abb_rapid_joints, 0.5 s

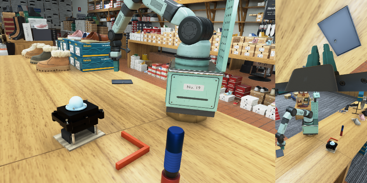R joints 33 56 -3 83 0 41 -35, 455 -361 108, -3 -3 -100, 1 -100 3, 12. Camera 81 870 389, 17 -93 -32, -98 -19 4
MoveAbsJ [33.0,56.3,-3.2,83.1,0.2,41.1,-35.1], vmax, fine, tool0;
g_MoveTo 12.2;

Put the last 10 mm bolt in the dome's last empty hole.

MoveAbsJ [39.8,62.5,-3.2,79.5,4.5,38.4,-33.2], vmax, fine, tool0;
